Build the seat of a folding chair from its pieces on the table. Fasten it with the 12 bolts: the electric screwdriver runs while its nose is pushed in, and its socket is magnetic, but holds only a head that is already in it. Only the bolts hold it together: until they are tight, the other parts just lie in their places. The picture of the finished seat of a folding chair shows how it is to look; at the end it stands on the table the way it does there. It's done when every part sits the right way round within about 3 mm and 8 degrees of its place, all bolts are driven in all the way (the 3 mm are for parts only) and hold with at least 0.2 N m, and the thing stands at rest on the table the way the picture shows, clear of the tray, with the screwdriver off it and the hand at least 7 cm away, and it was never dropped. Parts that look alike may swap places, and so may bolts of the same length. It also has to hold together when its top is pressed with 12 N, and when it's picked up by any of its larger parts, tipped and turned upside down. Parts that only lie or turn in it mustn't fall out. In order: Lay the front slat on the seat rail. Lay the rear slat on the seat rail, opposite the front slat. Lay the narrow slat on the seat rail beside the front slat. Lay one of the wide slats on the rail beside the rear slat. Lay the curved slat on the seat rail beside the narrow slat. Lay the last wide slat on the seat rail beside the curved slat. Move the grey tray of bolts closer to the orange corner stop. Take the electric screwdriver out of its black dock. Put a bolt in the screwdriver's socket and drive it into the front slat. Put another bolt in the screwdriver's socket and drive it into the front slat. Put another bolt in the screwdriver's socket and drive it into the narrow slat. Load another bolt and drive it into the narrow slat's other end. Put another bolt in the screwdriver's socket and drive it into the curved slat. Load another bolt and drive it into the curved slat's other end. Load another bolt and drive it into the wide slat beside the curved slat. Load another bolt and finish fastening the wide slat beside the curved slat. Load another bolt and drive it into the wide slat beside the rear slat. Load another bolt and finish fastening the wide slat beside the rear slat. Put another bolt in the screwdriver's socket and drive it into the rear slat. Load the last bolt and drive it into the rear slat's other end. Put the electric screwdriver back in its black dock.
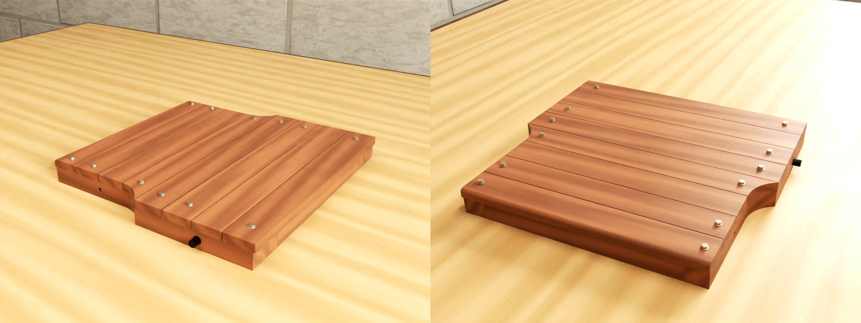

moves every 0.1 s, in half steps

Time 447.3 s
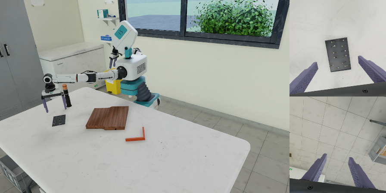C526 R390690836469594516454500411066e465657868 L314700600501600501405501469124e384642624

hold
hold
hold
hold
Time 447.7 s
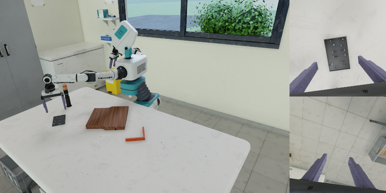C526 R390690836469594516454500411066e465657868 L313700601501600501405501469124e383641625

hold
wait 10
L500508500
L502520500500500500490
L502540500498500500500
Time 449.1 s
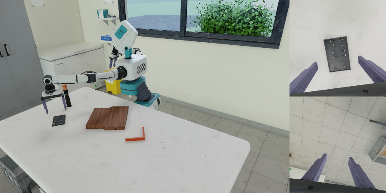C526 R390690837469594516454500411066e465657868 L313703601501600501405501469124e384643624

L502556500
L500562500
L498562500
L500556498
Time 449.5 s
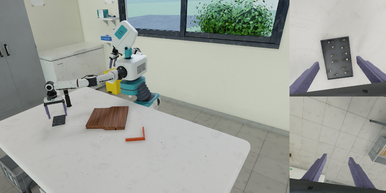C526 R390690837469594516454500411066e465657868 L313716601501600500405501469114e385649622

L502546498
L500532500
L500520500
L498510500
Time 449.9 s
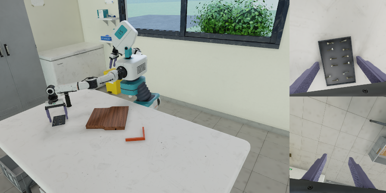C526 R390690837469594516454500411066e465657868 L314723600501600500405501469114e386653621

hold
L500500500
hold
hold
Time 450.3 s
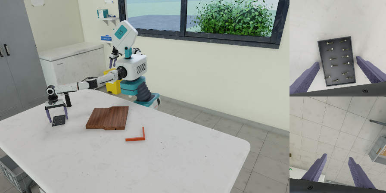C526 R390690836469594516454500411066e465657868 L313723600501600500405501469114e386653621

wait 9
L500500500500500500464
hold
hold
hold
hold
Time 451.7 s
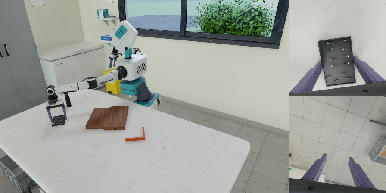C526 R390690836469594516454500411066e465657868 L313723600501600500405501469096e386653621

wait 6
L500498500
L500492500
L500480500
L500464498
L500444500
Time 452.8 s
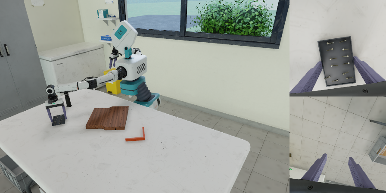C526 R390690836469594516454500411066e465657868 L314720600501600501405501469096e386652621

L500428502
L500426502
L500434500498500500500
L498450500
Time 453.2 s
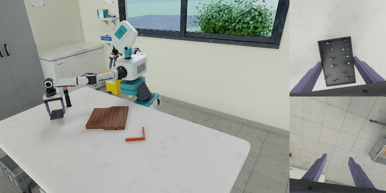C526 R390690836469594516454500411066e465657868 L313707600501600500405501469096e385645623

L500466500
L500480500
hold
hold
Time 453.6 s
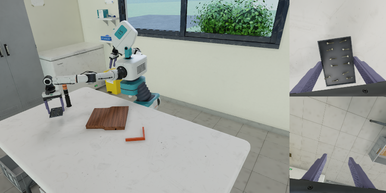C526 R390690836469594516454500411066e465657868 L313703600501600500405501469096e384642624

hold
hold
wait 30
L508490508500504500500
L515488517500508500500
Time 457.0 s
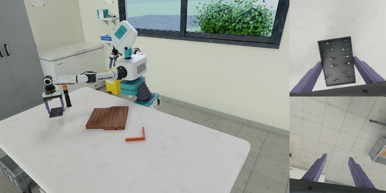C526 R390690836469594516454500411066e465657868 L314703601501600500405501470096e385643623

L521484525500510500500
L522482531500510500500
L524482533502512500500
L524482535502512500500
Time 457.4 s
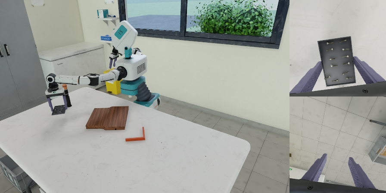C526 R390690836469594516454500411066e465657868 L318701607501600499403501478096e391646619

L534476548500518500500
L548470569500526500500
L562468583502532500500
L564468585502534500500
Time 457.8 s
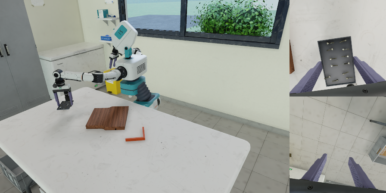C526 R390690836469594516454500411066e465657868 L327697620501600499400501496096e402639616

L564470585502534500500
L564470587502532498500
L564468587502532498500
L560466587502534500500
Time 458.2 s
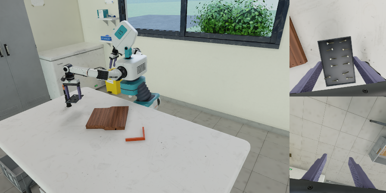C526 R390690836469594516454500411066e465657868 L342692638501600499402501520096e412633615

L560466587502534500500
L557468589502534500500
L549470589502536500500
L535470588500538500500e474494507
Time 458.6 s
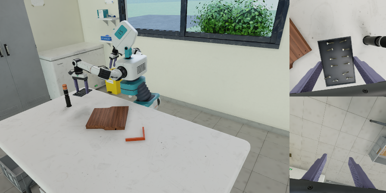C526 R390690836469594516454500411066e465657868 L354687657500600499411501545096e415632615

L513478591502544500500e449490515
L493486594502548498500
L477492591502548498500e424484532
L468494584502544500500
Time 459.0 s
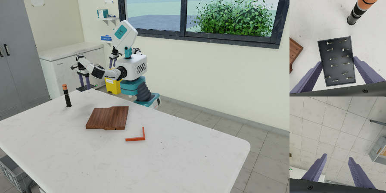C526 R390690836469594516454500411066e465657868 L354685676501600498431502572096e401629620

L464492580504544502500
L457492586504548502500
L453494592504552502500
L457494590502550500500
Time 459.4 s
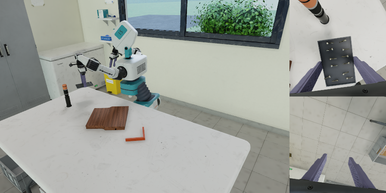C526 R390690836469594516454500411066e465657868 L346685693501600498461502592096e390618633

L462494580502544502500
L471494561504532502500
L480494539504520502500
L489494519
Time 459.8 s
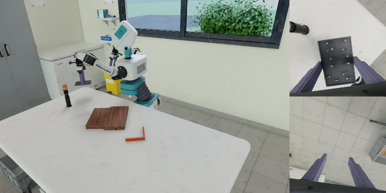C526 R390690837469594516454500411066e465657868 L340685706500600499485501599096e382612645

L495492510
L498492504502502500500
hold
L500494500500500500500
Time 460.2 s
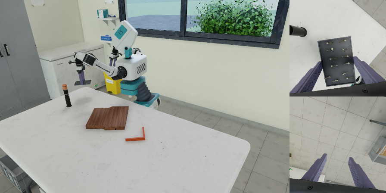C526 R390690836469594516454500411066e465657868 L339685707500600500486500599096e382612645

hold
hold
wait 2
B500500502
R496500496 L502494494500498500500 B500500508
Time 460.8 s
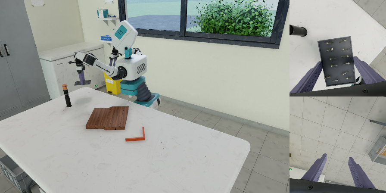C526 R389690836469594515455500411066e465657868 L339685706500600500485500599096e382612645

R489500489500498500500 L505494484500496500500 B500500516
R481498485500494500500 L507494474500494500500 B500500524
R479498481500492500500 L507494472500494500500 B500500531
R479500481500494500500 L509494472500494500500 B500500538
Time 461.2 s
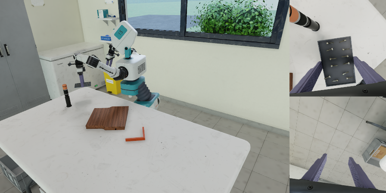C526 R378690826467594511466500406066e452656866 L344685691500600500473500596096e391614636

R479500481500494500500 L511494473500494500500 B500500545
R481498479500494502500 L511494473500494500500 B500500551
R483498479500494502500 L511494475500494500500 B500500557
R485500481502494500500 L513494479500494500500 B500500562
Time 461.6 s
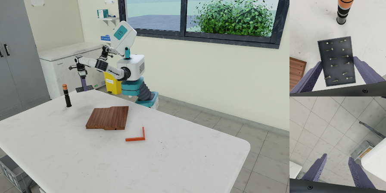C526 R360690805466594505486500401066e427656860 L355685666500600500454500589096e410617620

R487500481502494500500 L513494481498496500500 B500500567
R491500483500496502500 L511492483498496500500 B500500571
R493500484498496502500 L513492485500496500500 B500500575
R495500486500496500500 L513494489500496500500 B500500578
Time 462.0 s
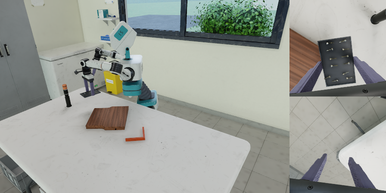C526 R345690776465594496511500401066e399656845 L376685641499600500433500575096e439620608

R497498486500496500500 L511494491 B500500580
R497498490 L508494492500498498500 B500500582
R498500494 L508492494500498500500 B500500583
R500500494500498500500 L506494496 B500500583
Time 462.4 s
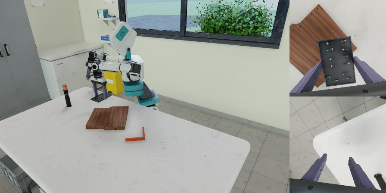C526 R338690742468594487537500407066e372656823 L404685619500600500416500554096e473622605

L504494500 B500500582
B500500581
R500500504 L498494504 B500500580
R500500506500502502500 L496494504 B500500578
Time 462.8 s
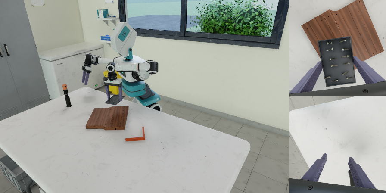C526 R340690711472594479559500419066e353656797 L433685608500600500405500532096e505622610

R499500510 L492492504 B500500574
R497498512500502500500 L488492503500502500500 B500500570
R495498516498504500500 L486494503500504500500 B500500565
R495500518498504500500 L484494503498504500500 B500500560
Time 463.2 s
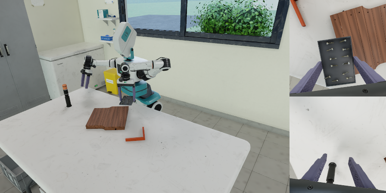C526 R347690688476594474573500431066e342656773 L458685604500600500401500513096e528620621

R495500520500504500500 L482492503498504500500 B500500555
R493500520500504500500 L480494503500504500500 B500500549
R491500522500506500500 L476494501500506500500 B500500543
R489500523500506500500 L474494501500506500500 B500500536
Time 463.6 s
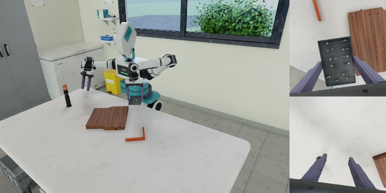C526 R352690675479594472580500440066e337656757 L472685603500600499400500503096e541617631

R489500525500506500500 L472494501500506500500 B500500529
R487500525500506500500 L472494501500506500500 B500500521
R485500527500506500500 L470492500500506500500 B500500513
R486500529500506500500 L468492500500506500500 B500500506
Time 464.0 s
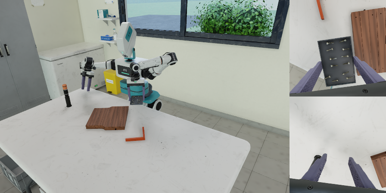C526 R353690674479594472581500441066e335657753 L473685604500600500400500502096e542614635

R487500527500506500500 L470494500498506500500
R489500521500506500500 L476494501498506500500
R493500514 L486494499
R498500506 L494494500
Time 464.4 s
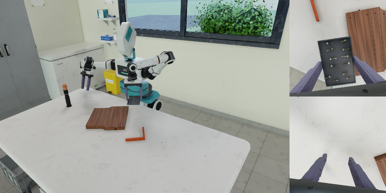C526 R351690678478594472578500438066e334657758 L468685603501600499400501505096e537612634

R500498504
L498492502
hold
R500500500
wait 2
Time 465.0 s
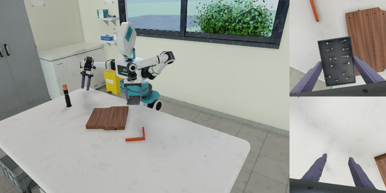C526 R351690678478594472579500438066e334657758 L468685604500600499400500505096e537612634

hold
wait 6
L508498498500506500500
L518504493500514500500
L535512484500526500500
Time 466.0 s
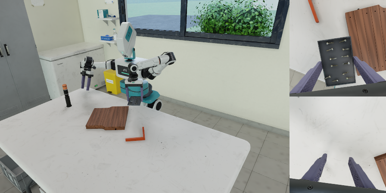C526 R351690678478594472579500438066e334657758 L471687602500600499401500513096e538613634

L549522475500538500500
L562528467500546498500
L570530464502552498500
L572532464502554498500
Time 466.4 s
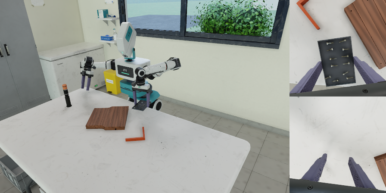C526 R351690678478594472579500438066e334657758 L485694595500600500412500548096e549624632

L574534466500554500500
L572532466500554500500
L572530466500554498500
L570528464500552498500
